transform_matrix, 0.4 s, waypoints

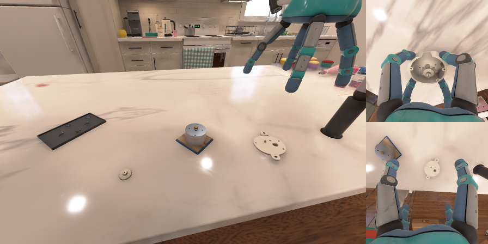R 401 -226 185, 0 0 -100, -58 -82 0, 126, tips 0 -73 123, 72 0 123, 0 72 123, -72 0 123. L 411 592 49, 0 0 -100, 28 -96 0, 64, tips 0 40 123, 38 0 123, 0 -38 123, -39 0 123. Base. Head -5 35. Camera 165 -7 252, 82 -7 -57, -8 -100 0
right matrix: 0.817 -0.576 0.004 0.401 -0.576 -0.817 -0.001 -0.226 0.004 -0.002 -1.000 0.185; gripper: 0.126; thumb: 0.000 -0.073 0.123; index: 0.072 0.000 0.123; middle: 0.000 0.072 0.123; ring: -0.072 0.000 0.123
left matrix: 0.960 0.279 -0.002 0.411 0.279 -0.960 0.002 0.592 -0.001 -0.003 -1.000 0.049; gripper: 0.064; thumb: 0.000 0.040 0.123; index: 0.038 0.000 0.123; middle: 0.000 -0.038 0.123; ring: -0.039 0.000 0.123
base: 0.000 0.000 0.000
head: -0.085 0.612

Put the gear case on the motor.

right matrix: 0.818 -0.576 0.003 0.404 -0.576 -0.818 0.000 -0.269 0.003 -0.002 -1.000 0.226
left matrix: 0.960 0.279 -0.002 0.413 0.279 -0.960 0.003 0.510 -0.001 -0.003 -1.000 0.086; gripper: 0.049; thumb: 0.000 0.027 0.120; index: 0.017 -0.002 0.117; middle: 0.000 -0.017 0.117; ring: -0.018 -0.002 0.118
head: -0.082 0.612
